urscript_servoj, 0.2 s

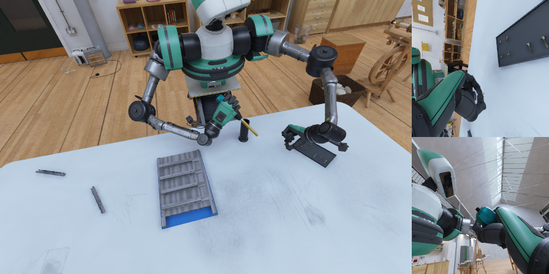R joints 39 38 -59 103 -6 72 105, 292 17 231, -73 68 6, 33 28 90, 0, tips 36 65 102, 20 36 71, 5 34 71, -9 29 67, -20 28 66. L joints 94 38 -102 66 -56 105 -6, 478 196 62, -14 -54 -83, 93 -36 8, 0, tips 18 -40 106, 19 -53 108, 6 -44 67, -10 -42 60, -21 -41 54. Torso joints 207. Base. Camera 956 -221 694, -70 12 -71, 21 98 -5
servoj([0.6809, 0.6654, -1.0226, 1.7946, -0.1058, 1.2629, 1.8326]) # right
rq_move(255) # right
set_thumb([0.036, 0.065, 0.102]) # right
set_index([0.020, 0.036, 0.071]) # right
set_middle([0.005, 0.034, 0.071]) # right
set_ring([-0.009, 0.029, 0.067]) # right
set_little([-0.020, 0.028, 0.066]) # right
servoj([1.6443, 0.6596, -1.7866, 1.1559, -0.9737, 1.8404, -0.1030]) # left
rq_move(255) # left
set_thumb([0.018, -0.040, 0.106]) # left
set_index([0.019, -0.053, 0.108]) # left
set_middle([0.006, -0.044, 0.067]) # left
set_ring([-0.010, -0.042, 0.060]) # left
set_little([-0.021, -0.041, 0.054]) # left
set_torso([0.207])
set_base([0.000, 0.000, 0.0000])

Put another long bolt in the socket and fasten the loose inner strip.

servoj([0.7176, 0.6073, -1.0503, 1.7355, -0.1399, 1.2659, 1.8398]) # right
set_thumb([0.034, 0.071, 0.098]) # right
set_index([0.021, 0.045, 0.054]) # right
set_middle([0.005, 0.045, 0.056]) # right
set_ring([-0.010, 0.040, 0.052]) # right
set_little([-0.022, 0.039, 0.046]) # right
servoj([1.6508, 0.6029, -1.7901, 1.1451, -0.9521, 1.8295, -0.2247]) # left
set_thumb([0.018, -0.041, 0.105]) # left
set_index([0.020, -0.050, 0.106]) # left
set_middle([0.006, -0.044, 0.066]) # left
set_ring([-0.010, -0.042, 0.059]) # left
set_torso([0.206])
set_base([0.000, 0.000, -0.0002])
